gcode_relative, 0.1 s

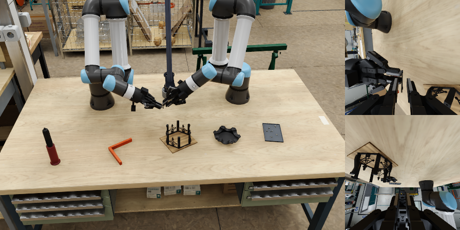R 316 -84 157, 0 84 -54, -100 -1 -1, 13. L 315 -25 172, 0 -76 -65, -1 65 -76, 18. Camera 1720 -78 1168, -79 4 -61, 6 100 -1

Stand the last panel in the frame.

T1 G91 G1 X0.0 Y0.0 Z0.0 A0.0 B0.0 C0.0 S9.5
T2 G91 G1 X-0.1 Y-1.2 Z0.0 A0.0 B0.0 C0.0 S11.0
